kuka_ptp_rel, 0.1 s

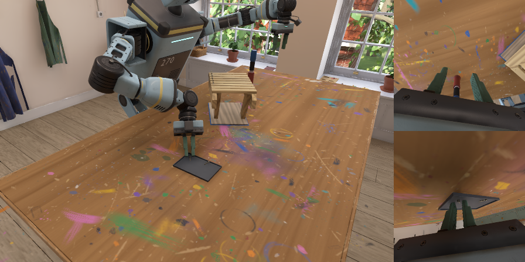R joints 111 59 -112 116 -150 87 121, 516 -399 23, 47 -52 -71, 74 67 0, 14. L joints 139 60 -91 89 100 -105 1, 521 399 281, 0 -1 -100, -49 -87 0, 52. Torso joints 371. Base. Camera 974 -1011 563, -50 71 -50, 81 58 2

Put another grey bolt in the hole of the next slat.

R: PTP_REL {A1 -0.24, A2 -0.11, A3 -0.04, A4 -0.18, A5 -0.18, A6 -0.12, A7 0.15}
